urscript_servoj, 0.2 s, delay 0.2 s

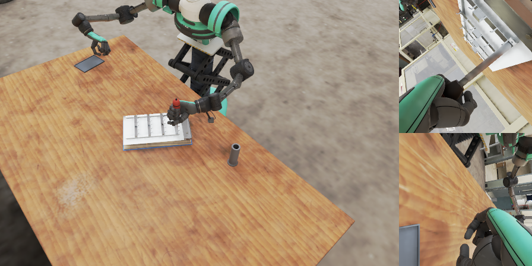R joints 54 47 -19 79 101 -104 -125, 547 -282 75, 40 39 -83, -69 72 1, 2, tips 18 35 106, 18 60 108, 6 43 74, -10 40 66, -22 39 60. L joints 56 51 -20 65 117 -50 -157, 737 407 161, 99 0 -14, 2 99 16, 0, tips 35 -64 103, 20 -38 67, 5 -36 67, -9 -32 62, -22 -31 60. Torso joints 152. Base. Camera 1405 1048 1115, -55 -39 -74, -63 77 6
servoj([0.9429, 0.8152, -0.3252, 1.3811, 1.7704, -1.8211, -2.1872]) # right
rq_move(251) # right
set_thumb([0.018, 0.035, 0.106]) # right
set_index([0.018, 0.060, 0.108]) # right
set_middle([0.006, 0.043, 0.074]) # right
set_ring([-0.010, 0.040, 0.066]) # right
set_little([-0.022, 0.039, 0.060]) # right
servoj([0.9817, 0.8910, -0.3576, 1.1353, 2.0340, -0.8725, -2.7466]) # left
rq_move(255) # left
set_thumb([0.035, -0.064, 0.103]) # left
set_index([0.020, -0.038, 0.067]) # left
set_middle([0.005, -0.036, 0.067]) # left
set_ring([-0.009, -0.032, 0.062]) # left
set_little([-0.022, -0.031, 0.060]) # left
set_torso([0.152])
set_base([0.000, 0.000, 0.0000])

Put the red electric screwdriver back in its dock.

rq_move(252) # right
set_little([-0.021, 0.039, 0.059]) # right
servoj([1.0053, 0.9010, -0.3564, 1.1508, 2.0172, -0.8804, -2.7151]) # left
set_thumb([0.035, -0.065, 0.102]) # left
set_index([0.021, -0.046, 0.056]) # left
set_middle([0.005, -0.047, 0.060]) # left
set_ring([-0.010, -0.043, 0.057]) # left
set_little([-0.021, -0.039, 0.048]) # left
set_base([0.000, 0.000, 0.0002])
